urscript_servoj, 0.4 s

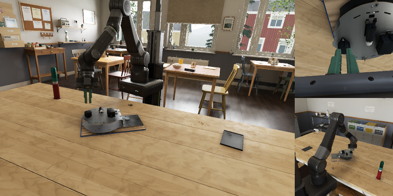R joints -9 48 80 30 34 -63, 652 97 884, 31 33 -89, -75 66 -1, 10. Torso joints 463. Base. Camera 1214 813 1227, -80 -50 -34, -55 84 5
servoj([-0.1496, 0.8323, 1.3965, 0.5299, 0.5968, -1.0912])
rq_move(232)
set_torso([0.463])
set_base([0.000, 0.000, 0.0000])

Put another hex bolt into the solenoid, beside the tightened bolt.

servoj([-0.1476, 0.8167, 1.3967, 0.5202, 0.6130, -1.0806])
